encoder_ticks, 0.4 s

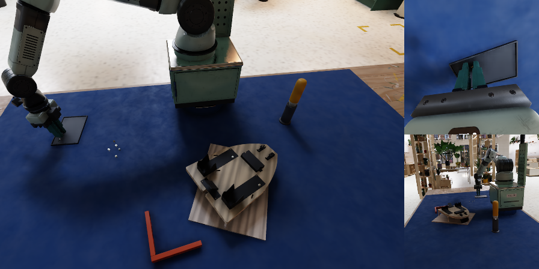R joints 91 69 23 81 -32 40 -133, 125 -564 21, 1 5 -100, -97 23 0, 11. Camera 740 -129 633, -65 12 -75, 16 99 2
3085,2829,2306,2965,1687,2503,540,11

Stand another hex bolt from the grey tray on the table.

3084,2836,2304,2961,1685,2500,540,0
